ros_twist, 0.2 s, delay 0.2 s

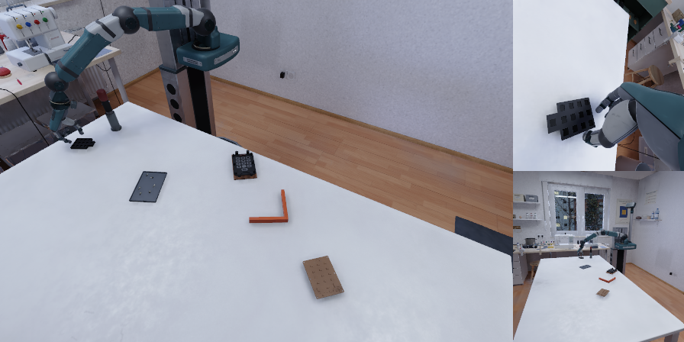R -177 -652 34, 12 31 -94, -34 -88 -33, 27, tips 15 18 124, 15 76 125, 6 44 74. Base. Camera 959 -1069 780, -34 61 -71, 86 50 2

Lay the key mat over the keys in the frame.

twist: {linear: {x: 0.032, y: 0.025, z: -0.006}, angular: {x: 0.01, y: -0.01, z: 0.04}}
gripper: {position: 0.027}
thumb: {thumb_x: 0.000, thumb_y: 0.000, thumb_z: 0.000}
index: {index_x: 0.000, index_y: 0.000, index_z: 0.000}
middle: {middle_x: 0.000, middle_y: 0.000, middle_z: 0.000}
cmd_vel: {linear: {x: 0.000, y: 0.000}, angular: {z: 0.00}}
